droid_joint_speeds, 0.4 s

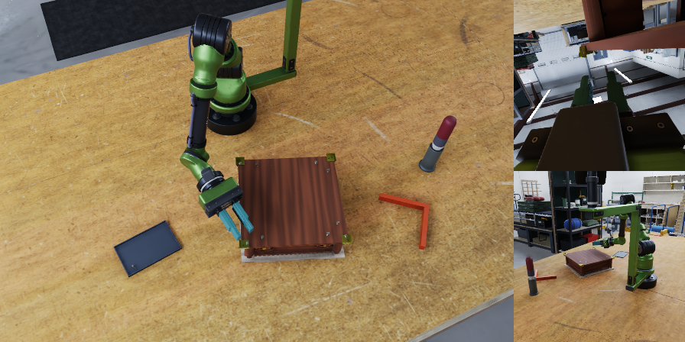R joints 26 33 -12 129 105 84 -4, 461 -151 134, 96 18 -20, -18 98 2, 24. Camera 943 -341 1097, -53 24 -81, 41 91 1

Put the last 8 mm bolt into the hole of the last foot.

[-0.02, -0.14, -0.04, -0.06, -0.15, -0.12, 0.07, 0.69]
